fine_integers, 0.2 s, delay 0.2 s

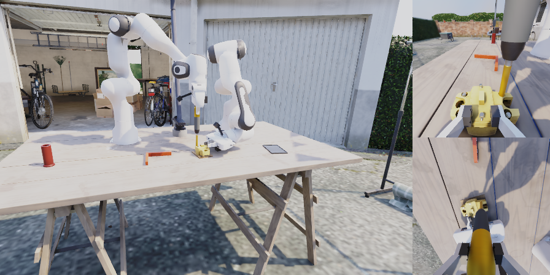R 381 2 234, 0 0 -100, -99 17 0, 31. L 415 55 57, 9 -98 -16, -100 -9 0, 24. Camera 1570 -379 448, -90 33 -28, 34 94 2
38089,239,23407,20242,-23947,6,3067,41516,5519,5677,13965,-12780,11969,2412

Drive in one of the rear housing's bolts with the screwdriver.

38099,142,22977,20244,-23964,-6,0,41421,5652,5192,14073,-12843,11891,2412
